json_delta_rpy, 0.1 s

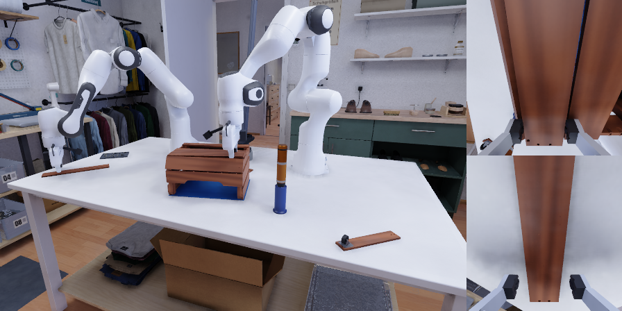R 532 -749 32, 0 0 -100, 65 76 0, 62. L 455 131 178, -2 3 -100, -97 -23 1, 49. Camera 1372 523 468, -88 -38 -29, -39 92 -1

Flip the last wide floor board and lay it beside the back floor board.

{"right": {"position": {"x": 0.0, "y": 0.0, "z": -3.9}}, "left": {"position": {"x": 0.3, "y": -0.1, "z": -0.6}, "rotation": {"roll": 0.2, "pitch": 0.0, "yaw": 0.0}, "grip": 0.48}}
